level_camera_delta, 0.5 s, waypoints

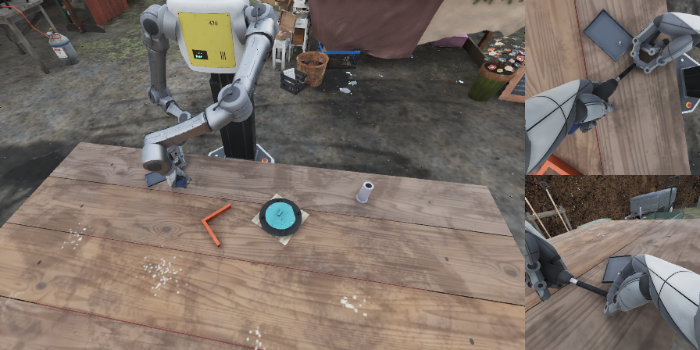R -421 859 744, 25 71 -66, -94 1 -35, 0, tips 19 44 122, 20 55 123, 7 49 67, -11 46 61. L -318 810 646, 72 61 34, 63 -78 7, 0, tips 25 -81 122, 25 -82 99, 6 -52 83, -12 -39 78. Base. Camera 870, -2 78 63, 100 2 0

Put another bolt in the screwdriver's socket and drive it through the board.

R499501501500500500500t502510495i501492496m500500500r500500500 L497500505498500499500t503485487i500505498m500501495r500498494 B500500500
